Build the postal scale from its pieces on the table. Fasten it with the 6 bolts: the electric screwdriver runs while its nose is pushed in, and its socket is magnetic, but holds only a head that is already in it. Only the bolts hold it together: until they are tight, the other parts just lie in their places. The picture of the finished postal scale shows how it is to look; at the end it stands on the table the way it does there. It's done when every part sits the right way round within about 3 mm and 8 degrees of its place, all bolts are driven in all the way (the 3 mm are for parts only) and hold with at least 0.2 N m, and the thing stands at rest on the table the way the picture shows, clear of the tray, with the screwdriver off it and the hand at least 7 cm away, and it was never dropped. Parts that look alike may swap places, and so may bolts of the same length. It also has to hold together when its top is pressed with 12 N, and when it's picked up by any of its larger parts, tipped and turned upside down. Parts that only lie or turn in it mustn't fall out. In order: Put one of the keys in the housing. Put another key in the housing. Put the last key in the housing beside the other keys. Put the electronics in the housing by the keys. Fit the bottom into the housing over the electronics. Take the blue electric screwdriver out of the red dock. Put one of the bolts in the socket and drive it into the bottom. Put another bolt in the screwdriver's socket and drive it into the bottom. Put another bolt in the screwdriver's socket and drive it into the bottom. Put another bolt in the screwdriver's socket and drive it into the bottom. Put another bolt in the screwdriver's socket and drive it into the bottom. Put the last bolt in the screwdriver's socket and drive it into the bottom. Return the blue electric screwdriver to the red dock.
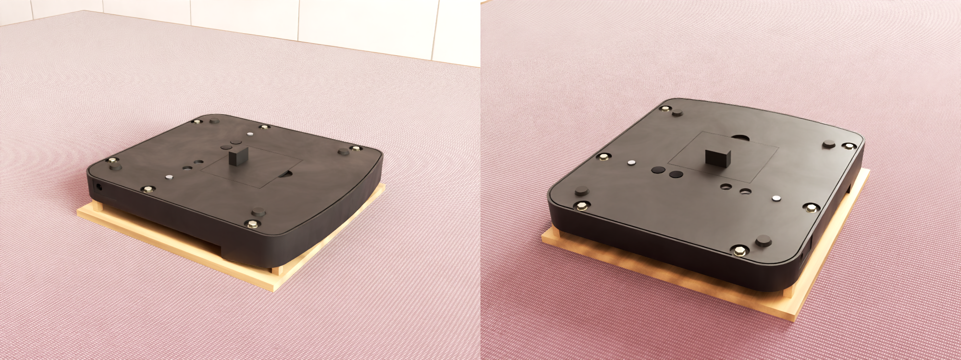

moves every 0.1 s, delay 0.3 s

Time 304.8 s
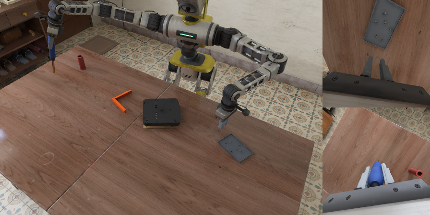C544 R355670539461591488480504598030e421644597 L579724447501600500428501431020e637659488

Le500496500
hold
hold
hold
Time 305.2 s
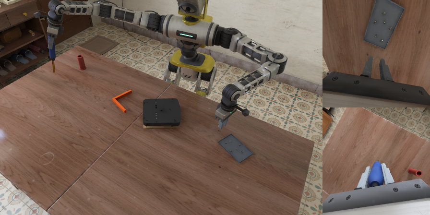C544 R355670538461591488480504598030e421643597 L579724447501600500427501431020e637659488

L501500500500502500503
L504499498500508500500
L508499496500515500492
L514498494500524500500
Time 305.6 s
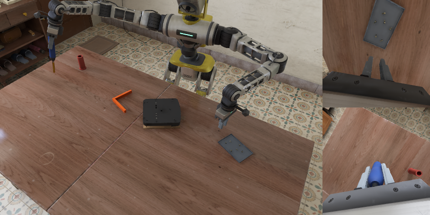C544 R355670538461591488480504598030e421643597 L579724447501600500425501433023e637658488

L519498493500532500490
L520498492500536500500
L521499492500537500500
L521500493500538500500
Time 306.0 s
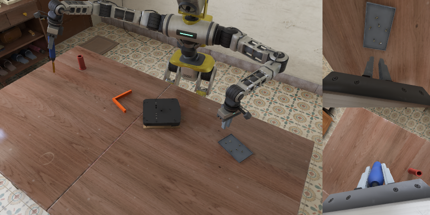C544 R355670538461591488480504598030e421643597 L585723445501600500408501461011e640659490

L521502494500538500500
L521503493500538500500
L521504492500538501503
L519506493500536501500
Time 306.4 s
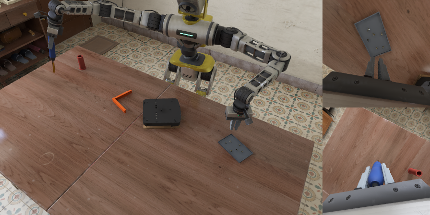C544 R355670538461591488480504598030e421643597 L594724442500600500401500517011e643659493

L517506494500532500496
L512504494500523500500
L507503496500515500500
hold
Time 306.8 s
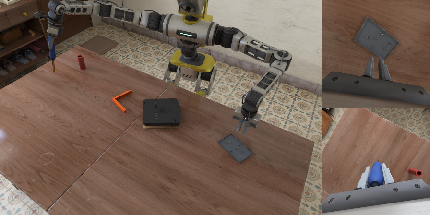C544 R355670538461591488480504598030e421643597 L602726438500600500424499564010e646661495

hold
hold
hold
hold
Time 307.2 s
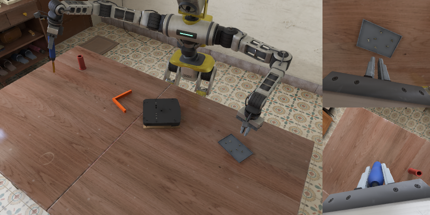C544 R355670538461591488480504598030e421643597 L604727437500600501433499574010e646661495

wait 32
L501501499
L501506494500496500500
L501512487500491500500
L502520478500485500500
L503525474500482500500
L502523479499486500500
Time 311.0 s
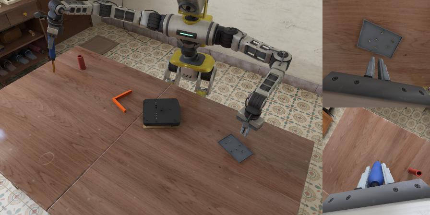C544 R355670539461591488480504598030e421643597 L604728436500600501430499571010e644662493

L501517488499491500500
L500509495
hold
hold
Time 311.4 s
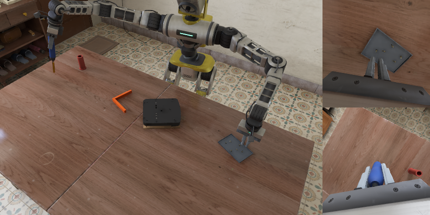C544 R355670538461591488480504598030e421643597 L605738426500600500416499554010e637665488

hold
L501500500500499500500
hold
L500500500
hold
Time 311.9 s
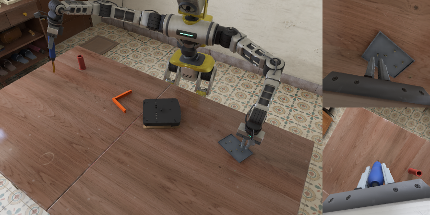C544 R355670538461591488480504598030e421643597 L605739426500600500415500552010e636666488

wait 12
L500504500
L500509501
L500511502
L500509502
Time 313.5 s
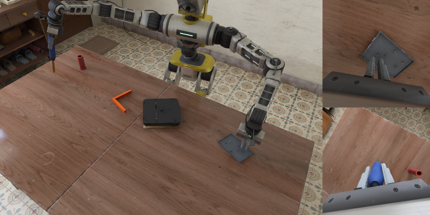C544 R355670538461591488480504598030e421643597 L605740426500600500414500552010e636666488

L500507501
L500507500
L501505499
hold
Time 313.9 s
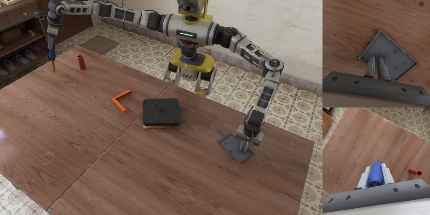C544 R355670538461591488480504598030e421643597 L605744426500600500414500552010e636667488

hold
L500500500500500500490
hold
hold
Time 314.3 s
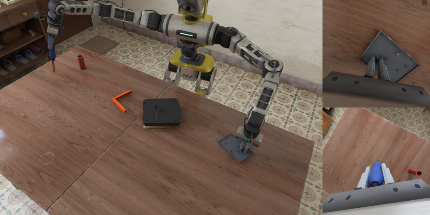C544 R355670538461591488480504598030e421643597 L605745426500600500414500552010e635668488

hold
hold
hold
hold
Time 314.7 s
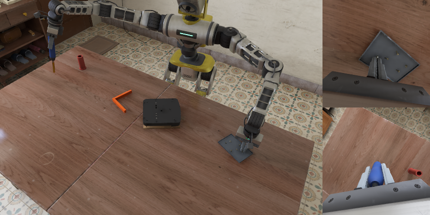C544 R355670538461591488480504598030e421643597 L605745426500600500414500552002e635668488

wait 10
R503499499 L500499500
R510498497500498499500 L500494501
R520497493500495497500 L499488501
R532496488500493496500 L497483502500502501500
R540497485500491495500 L492481504501504502500
R544498483500490494500 L482483509502509505500e502492500
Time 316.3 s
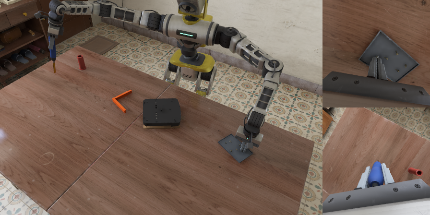C544 R358670537462592488478504597030e421643598 L605743426500600500414500552002e636667488

R546498482500489494500 L474487515503513507500
R548496481500489494500 L471489520503515508500
R550495480499489494500 L470488522502515509500
R550496481499488494500 L468488521502515509500
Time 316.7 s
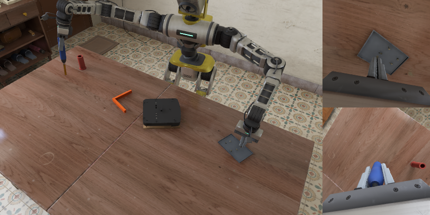C544 R375669531472594483465506593030e421644600 L599736429495600502420495560002e638664489

R549497482499488494500 L467489519501516509500
R549496482498489494500e502494495 L467490519501516510500
R549496481498489494500 L469490519500515510500e500499500
R547496480497489494500 L469489518499514511500
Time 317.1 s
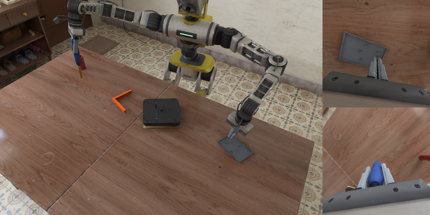C544 R397668522483596478450511586030e421644599 L585731438483598508437483576002e639664489

R546498479497488495500 L468490518498514511500
R547502478497489495500 L468493519498514510500
R549503478497489495500 L467493517498515511500
R549505480497489495500 L468494517498515511500
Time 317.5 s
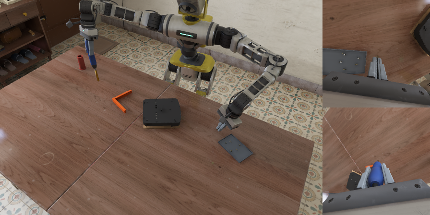C544 R417666514495596473438518576030e421641595 L571726446470595512459476588002e639664489

R549506482496489495500 L468494517498514511500
R548508483496489495500 L468496518498514511500
R546509484496488495500e503497485 L468498519497514511500e492503495
R546509483496489495500 L469500519497513511500
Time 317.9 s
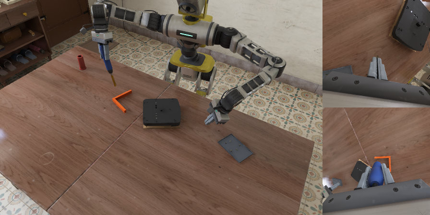C544 R439669505507595469427526563030e422640588 L557723454459590517484475596002e636665488

R547508483495489495500 L469501520497513511500
R547509482495489495500 L469502519496513512500
R546509482495490495500e506499477 L468502518495513512500
R547509481494490495500 L469501518494512512500
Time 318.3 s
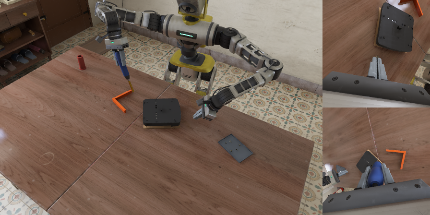C544 R459673498519592466420535549030e423639581 L543723462449583523508478597002e632668486

R548508481494490496500 L471501519494511512500
R546507483494490496500e510500474 L474501518495509511500
R540505486494491496500 L479500515496507509500
R528504490496494497500 L485499511497505506500
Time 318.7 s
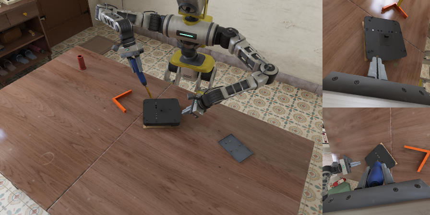C544 R480677490531587462416543532030e426639569 L529723470439575527530490595002e628673484

R517501492497496499500 L491499507498503504500
R508500496 L496499503
L499500501
L500500500500500500500
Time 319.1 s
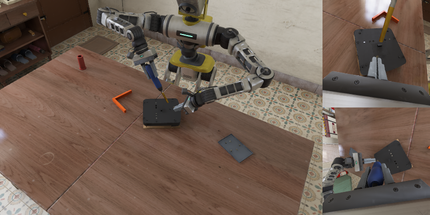C544 R496680484539583461415549519030e430640562 L520723476434569530540500592002e625676483

hold
R499499500500500499500
hold
hold
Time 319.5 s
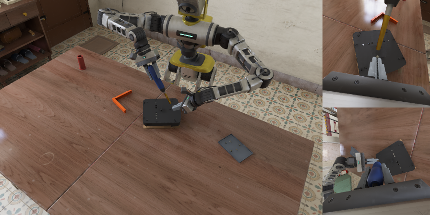C544 R497680484539583460415549518030e430640561 L520723477433568530541500591002e625676483

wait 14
L498497500
L496494500
L496492500
L496491500e497493497
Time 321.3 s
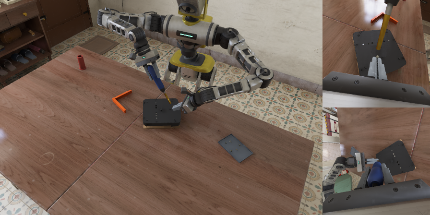C544 R497680484540583461415549518030e430640561 L520723477433568530540500591002e625676483

L496493500
L498495499
L499497499
hold
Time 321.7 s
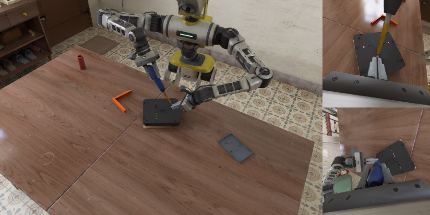C544 R497680484540583461415549518030e430640561 L518720477433568530541500591002e623674482

hold
hold
hold
hold
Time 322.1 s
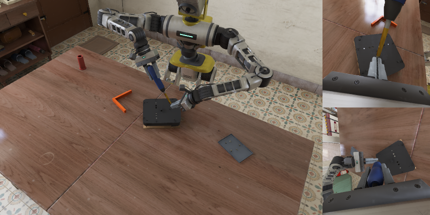C544 R497680484540583461415549518030e430640561 L518719476433568530541500591002e623674482

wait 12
L500499501
hold
L499498501
L498496501
L497495502
L497493502
L496492502
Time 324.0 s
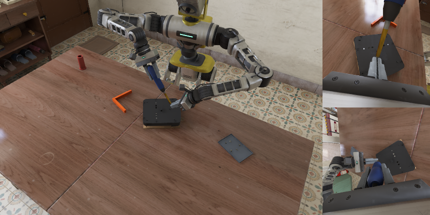C544 R497680484540583461415549518030e430640561 L518718477434569530540500591002e623673481

L495492502
L495492501
L495493501
L496494501
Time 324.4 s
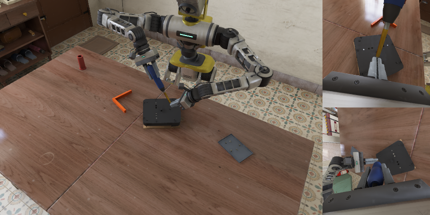C544 R496679484540583461415550518030e430640562 L517717477434569529540500591001e622672481

hold
hold
L497495501
hold
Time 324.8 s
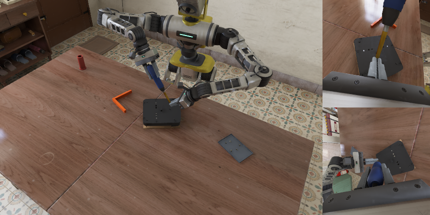C544 R496679484540583460415549518030e430640562 L516716477434569530540499591002e622672481

hold
hold
hold
hold
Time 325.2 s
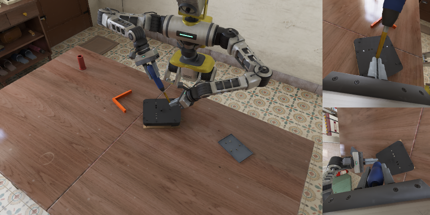C544 R496679484539583461415549518030e430640562 L516716477434569530541499591002e621672481

hold
hold
hold
hold
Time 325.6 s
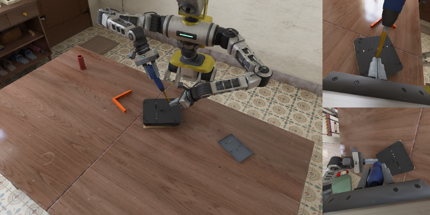C544 R496679484539583460415549519030e430640562 L516716477434569530541499591000e621672481

hold
hold
hold
hold
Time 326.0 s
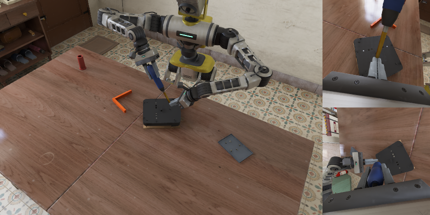C544 R496679484539583460414548518030e430640562 L516716477434569530541499591001e621672481

R503503500 L498497501
L499498500
L500500500
L500502500
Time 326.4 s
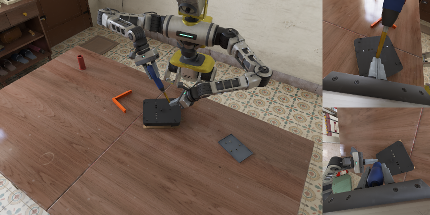C544 R496679484539583460415549518030e430640562 L516716477434569530541499591001e622672481

L500502500
hold
hold
hold
